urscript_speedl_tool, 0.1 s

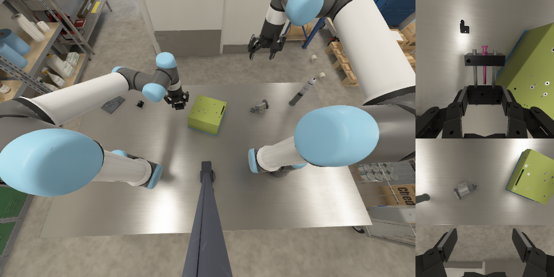R 251 449 601, 0 100 0, -100 0 -3, 85. L -169 670 500, -1 100 0, 99 1 16, 51. Camera 840, 0 92 39, 100 0 0

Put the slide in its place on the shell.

speedl(in_tool([0.000, 0.000, 0.000, 0.00, 0.00, 0.00]), a=5) # right
rq_move(1) # right
speedl(in_tool([0.023, 0.186, -0.028, 0.00, 0.00, 0.69]), a=5) # left
rq_move(133) # left
